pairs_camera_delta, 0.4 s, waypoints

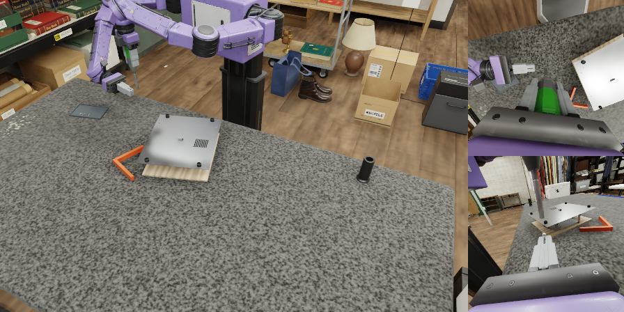R -449 -277 1544, 81 48 -33, -57 51 -65, 2. L -404 -376 1421, 0 75 66, 68 48 -55, 33. Base. Camera 919, 1 -76 -65

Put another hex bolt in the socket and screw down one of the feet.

R: position x=+31 y=+14 z=-14 rotation rx=+0.3 ry=+2.2 rz=-0.3 grip=-1 | L: position x=+0 y=-1 z=-1 rotation rx=-0.1 ry=-0.5 rz=+0.0 grip=-10 | base forward=+0 left=+0 turn_left=+0.0
